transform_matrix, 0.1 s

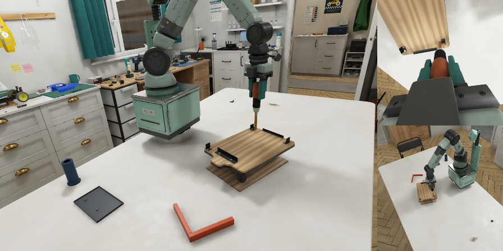R 405 71 239, 0 1 -100, -95 32 0, 34. Camera 717 -763 517, -57 71 -41, 80 59 -8
matrix: -0.320 -0.948 -0.001 0.405 -0.947 0.320 0.007 0.071 -0.006 0.003 -1.000 0.239; gripper: 0.034

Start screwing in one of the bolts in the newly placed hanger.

matrix: -0.320 -0.948 0.002 0.401 -0.948 0.320 0.003 0.071 -0.004 0.000 -1.000 0.246; gripper: 0.024
